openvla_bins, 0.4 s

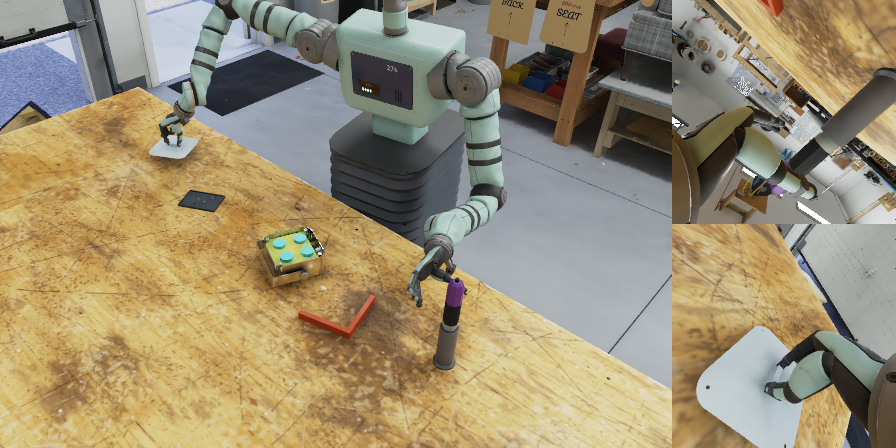R -523 -260 1951, 0 79 62, -96 -17 22, 13, tips 13 19 104, 13 53 106, 5 38 52. L 213 144 1241, 33 58 -75, 94 -20 26, 81, tips 12 10 103, 20 -89 104, 6 -90 106. Base. Camera 1026, 0 -79 -61

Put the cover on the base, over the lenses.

130 119 114 128 127 127 0 128 128 128 128 128 128 128 128 128 128 128 128 128 128 128 255 128 128 128 128 128 128 128 128 128 128 128 128
